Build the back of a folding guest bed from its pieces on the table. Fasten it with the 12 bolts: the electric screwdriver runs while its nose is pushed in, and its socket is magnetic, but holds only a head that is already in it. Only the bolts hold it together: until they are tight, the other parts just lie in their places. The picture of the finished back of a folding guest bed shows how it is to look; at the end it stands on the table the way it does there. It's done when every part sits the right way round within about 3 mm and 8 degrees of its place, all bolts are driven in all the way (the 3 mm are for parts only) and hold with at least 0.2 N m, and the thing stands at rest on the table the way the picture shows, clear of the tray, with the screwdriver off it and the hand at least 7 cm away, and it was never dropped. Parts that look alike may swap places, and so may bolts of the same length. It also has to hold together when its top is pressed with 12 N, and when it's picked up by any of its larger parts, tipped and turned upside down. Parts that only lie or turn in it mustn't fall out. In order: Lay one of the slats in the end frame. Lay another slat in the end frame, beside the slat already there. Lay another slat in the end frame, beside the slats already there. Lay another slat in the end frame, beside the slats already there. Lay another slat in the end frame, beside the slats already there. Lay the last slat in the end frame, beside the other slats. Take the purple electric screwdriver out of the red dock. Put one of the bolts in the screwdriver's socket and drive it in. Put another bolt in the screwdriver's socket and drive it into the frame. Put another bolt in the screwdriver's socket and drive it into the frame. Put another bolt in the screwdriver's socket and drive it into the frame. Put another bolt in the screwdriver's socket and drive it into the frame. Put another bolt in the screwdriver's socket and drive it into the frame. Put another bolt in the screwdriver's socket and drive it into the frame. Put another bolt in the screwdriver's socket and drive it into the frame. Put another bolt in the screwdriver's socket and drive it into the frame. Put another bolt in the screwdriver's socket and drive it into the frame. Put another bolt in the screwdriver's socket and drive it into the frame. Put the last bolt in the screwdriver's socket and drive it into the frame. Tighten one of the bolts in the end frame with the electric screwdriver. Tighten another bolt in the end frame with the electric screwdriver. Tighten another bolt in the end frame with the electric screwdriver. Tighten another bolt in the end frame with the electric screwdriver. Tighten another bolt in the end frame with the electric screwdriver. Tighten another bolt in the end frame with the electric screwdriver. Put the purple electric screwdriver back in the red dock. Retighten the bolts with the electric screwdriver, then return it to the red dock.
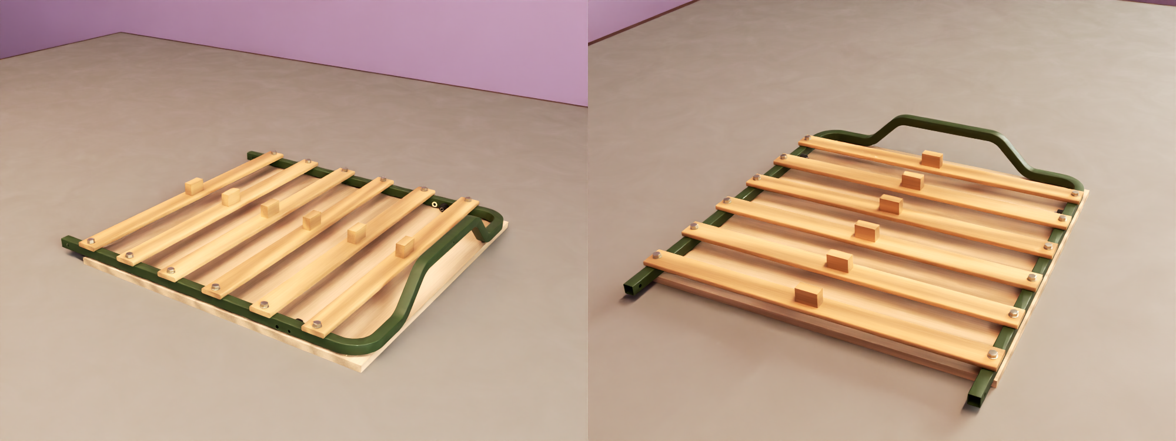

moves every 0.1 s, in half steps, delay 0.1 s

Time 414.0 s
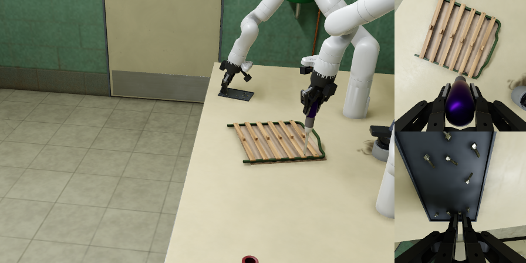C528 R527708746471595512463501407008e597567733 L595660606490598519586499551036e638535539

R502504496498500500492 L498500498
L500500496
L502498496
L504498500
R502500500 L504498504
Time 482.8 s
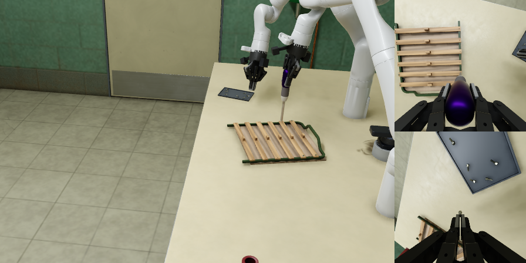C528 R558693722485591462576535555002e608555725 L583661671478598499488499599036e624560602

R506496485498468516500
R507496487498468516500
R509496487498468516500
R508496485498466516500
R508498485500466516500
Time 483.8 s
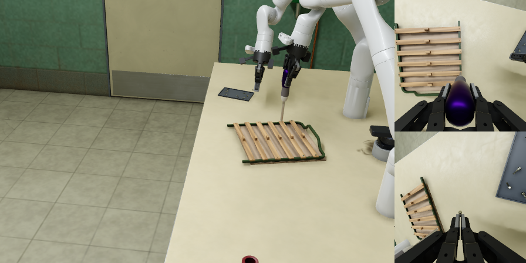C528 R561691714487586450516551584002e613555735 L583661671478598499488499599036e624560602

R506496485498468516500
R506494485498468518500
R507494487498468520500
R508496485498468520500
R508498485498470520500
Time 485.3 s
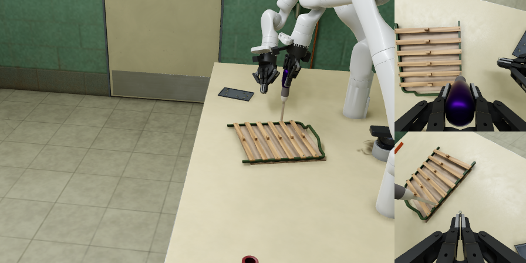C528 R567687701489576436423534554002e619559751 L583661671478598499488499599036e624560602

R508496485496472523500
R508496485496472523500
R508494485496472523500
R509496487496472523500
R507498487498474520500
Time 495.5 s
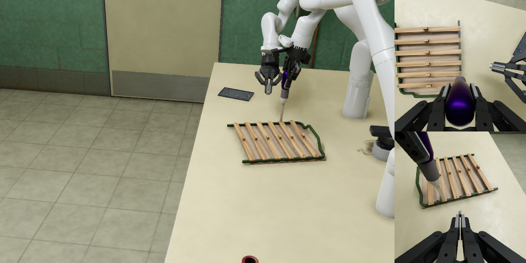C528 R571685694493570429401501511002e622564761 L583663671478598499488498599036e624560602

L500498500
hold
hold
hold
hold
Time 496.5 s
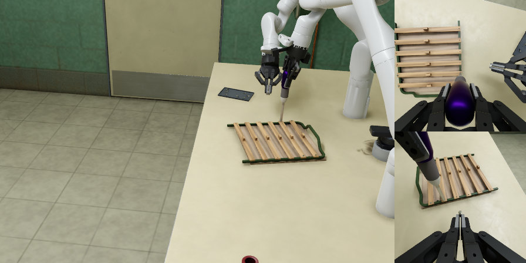C528 R571685694493570429401501511002e622564761 L583663671478598499488498599036e624560602

hold
hold
hold
hold
hold
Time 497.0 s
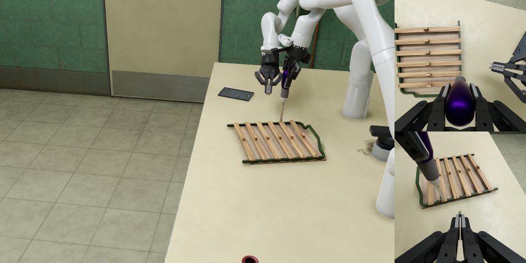C528 R571685694493570429401501511002e622564761 L583663671478598499488498599036e624560602

hold
hold
hold
hold
L502500496502500500500
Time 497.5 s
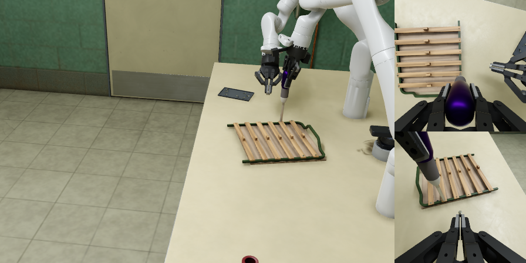C528 R571685694493570429401501511002e622564761 L583663671478598499488498599036e624560602

L501500492504500500500e496486480
L502502482512500501500e491472457
R500500500500498500500 L503502470518500502500
L504502463524500501500
L504506463522500502500
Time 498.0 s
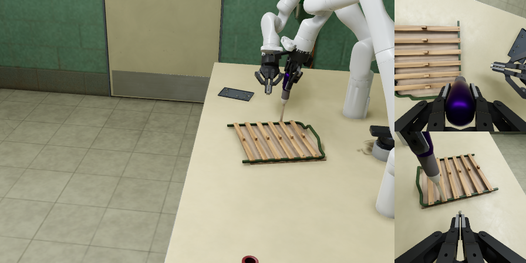C528 R571685694494570429401501510002e622564761 L584663666476596512488485598036e624553593

L504508463522500502500
L504508463522500502500
L502510466520500502500
L504512465520500502500
L505510469516500502500
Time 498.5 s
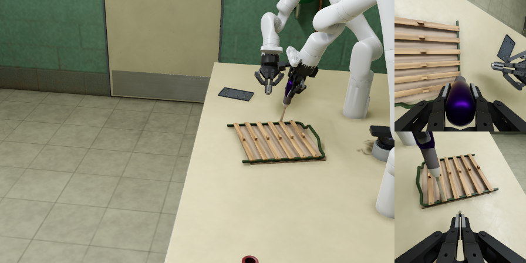C528 R571685694494570428401501510002e622564761 L585666656473590535489461591036e628543574

L502506480510500499500
L503500488504500500500
L501492492
L501484490
L501472488
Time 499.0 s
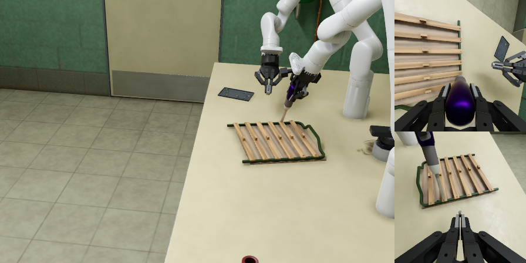C528 R571685694494570429401501510002e622564761 L586666651473587542489454588036e629541568

L501462490
L498452498
L487442513500500498500
L471436533497500494500
L457434547497500492500
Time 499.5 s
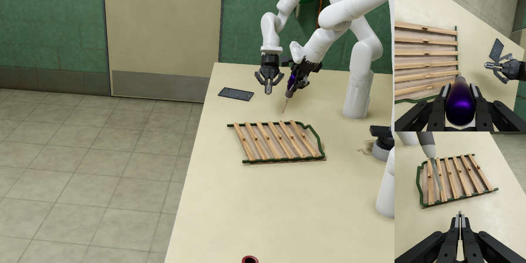C528 R571685694494570429401501510002e622564761 L584654651474587541489455589036e631538561

L450438558497502492500
L450442560497502492500
L452442558497502492500
L457450551497502494500
L470472543
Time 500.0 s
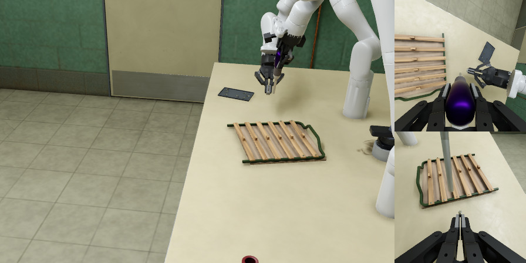C528 R571685694494570429401501510002e622564760 L573640664480590538487459590036e622543568

L484496534500500498500
L492510523
L495512513
L501508506
hold
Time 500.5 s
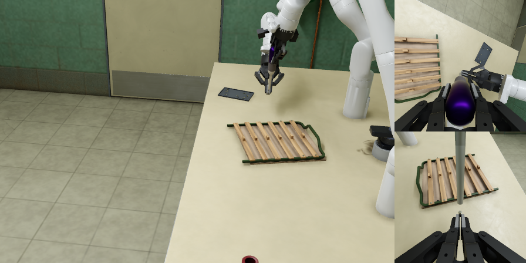C528 R571685694494570429401501510002e622564761 L568639672483591537487460591036e616547575

hold
hold
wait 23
L500502502
L499510508
L501518510
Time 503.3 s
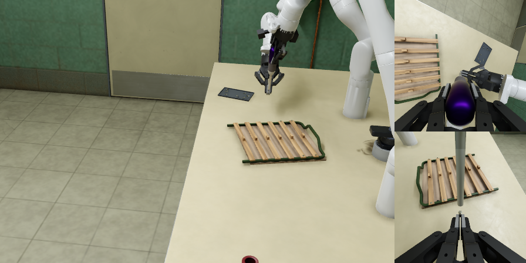C528 R571685694494570429401501510002e622564761 L568639672482591538487460591036e616547575

L501514508
L500506504
L500504502
hold
L500502502
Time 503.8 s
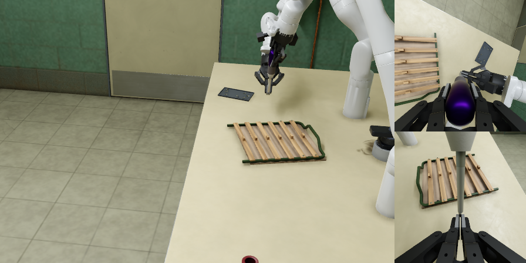C528 R571685694494570429401501510002e622564761 L569642674482591537487460591036e615548577

hold
L500500502
L500500502
hold
L498500500
L498502498
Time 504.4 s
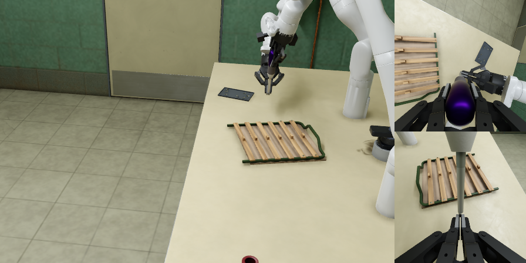C528 R571685694494570429401501510002e622564761 L568642674482591537487460591036e615548578

L500502496
hold
L504500498
L504500500
R500498500 L506500501
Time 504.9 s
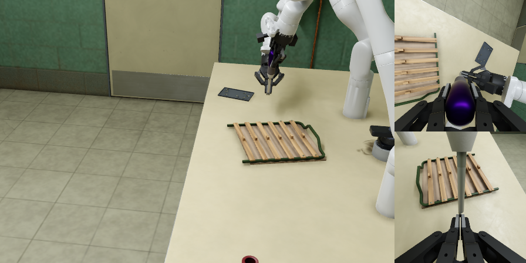C528 R571685694494570429401501510002e622564761 L568643674482591538487460591036e615548577

L504500504
L501500506
R500498500
L496500504
L498500500e492502497
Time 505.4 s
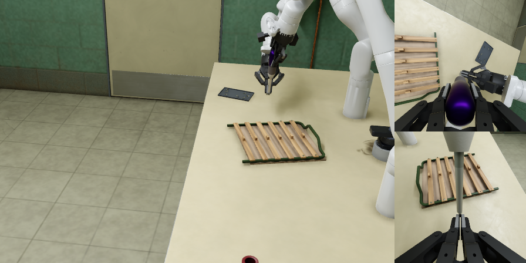C528 R571685694494570429401501510002e622564760 L569642674482591537487460591036e615548578

hold
L498502498
hold
hold
hold
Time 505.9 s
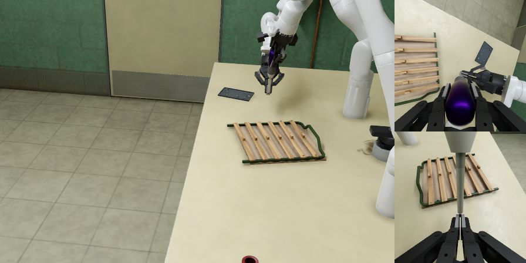C528 R571685694494570429401501510002e622564760 L569643674483591538487460591036e614548577

hold
L500500500
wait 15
L500500500500510504500
L500500500501522510500
L500500500502528514500
L500500502502530514500
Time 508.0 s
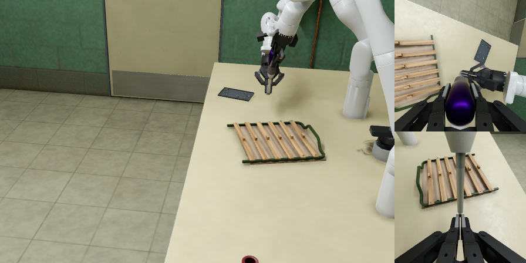C528 R571685694494570429401501510002e622564761 L569643674482590540498459591036e614548576

L500500500502532514500
L500500500502532514500
L500498500502530514500
L500498500502530514500
L500500500502530514500
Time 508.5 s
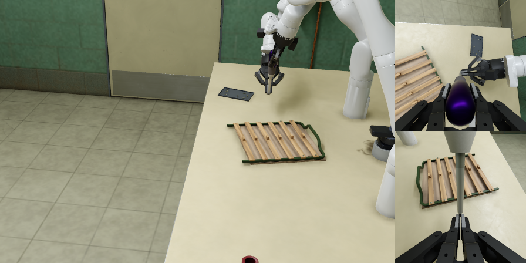C528 R571685694494570429401501510002e622564761 L569642675484587546530460587036e612547571

L500500500502532514500
L500500502502532514500
L500500500503530514500
L500500502502530514500
L500500502502530514500
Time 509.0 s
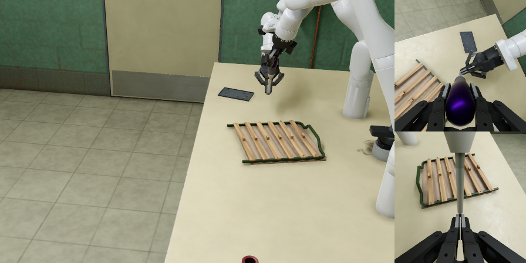C528 R571685694494570429401501510002e622564760 L569642675487584552558464573036e608547566

L498500502501530512500
L498500500503530514500
L500500500502532514500
L502496500502530514500
L500496500501522510500
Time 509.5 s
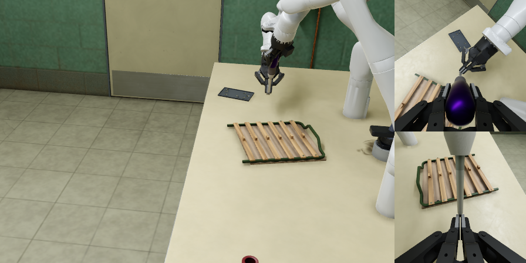C528 R571685694494570429401501510002e622564761 L569643675492583556581473552036e602549562

L500498500
hold
hold
hold
L500498500
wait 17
R500502500500500500514
R500502500500500500509
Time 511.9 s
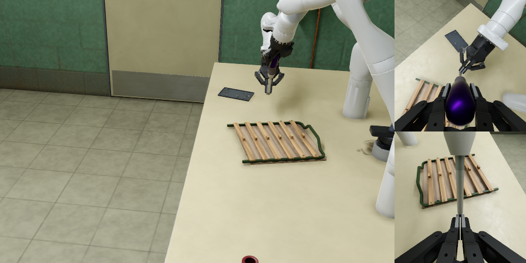C528 R571685694494570429401501510002e622564761 L569643675494582557585475546036e599550561

hold
R500500500
hold
hold
hold
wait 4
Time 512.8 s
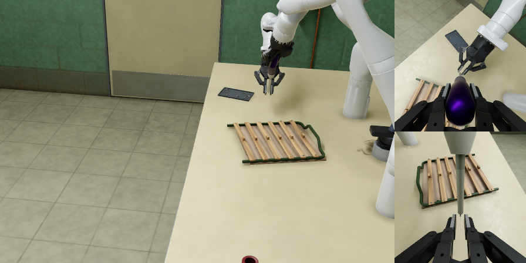C528 R571685694494570429401501510015e622564761 L569643675493582557585475546036e600550561

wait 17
R500498500 L500496500
R501490508 L499486494
R502480520500502500495 L497474488
R499478528502508496500 L497470472498500500500
R499480528501512490500 L503480455494500501500
